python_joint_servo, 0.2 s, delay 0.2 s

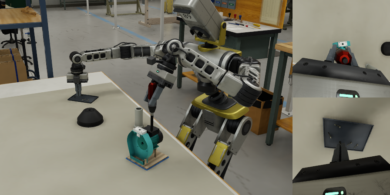R joints 50 76 -47 62 80 -89 -67, 395 -609 39, 0 0 -100, -76 64 0, 3. L joints 90 33 -63 99 72 -97 45, 525 117 262, 48 -12 -87, -26 -97 -1, 30. Torso joints 309. Base. Camera 1278 920 724, -62 -68 -38, -74 67 1
right.servo_j([0.866, 1.320, -0.818, 1.088, 1.400, -1.549, -1.165])
right.gripper.move(0.003)
left.servo_j([1.577, 0.582, -1.101, 1.731, 1.254, -1.697, 0.791])
left.gripper.move(0.030)
torso.move(0.309)
base.move(0.000, 0.000, 0.000)

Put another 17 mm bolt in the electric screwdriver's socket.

right.servo_j([0.877, 1.321, -0.813, 1.089, 1.396, -1.565, -1.166])
right.gripper.move(0.005)
left.servo_j([1.574, 0.583, -1.102, 1.730, 1.256, -1.695, 0.791])
left.gripper.move(0.020)
